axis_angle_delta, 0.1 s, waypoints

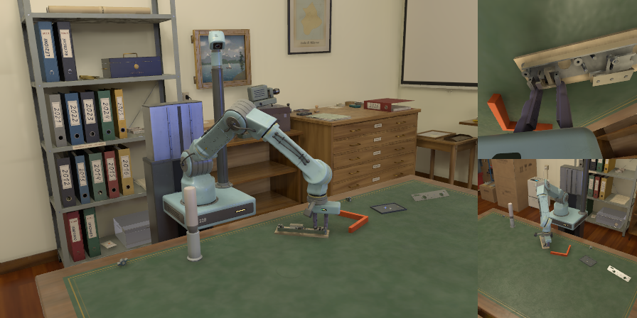R 592 202 24, -5 3 -100, -73 -68 1, 24. Base. Camera 1633 -710 608, -84 49 -24, 51 86 -4

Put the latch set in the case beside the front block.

position: 0.2 -0.1 0.1; rotation: -0.27 0.96 0.12 4.3; gripper: 1.5
base: 0.0 -0.1 0.0
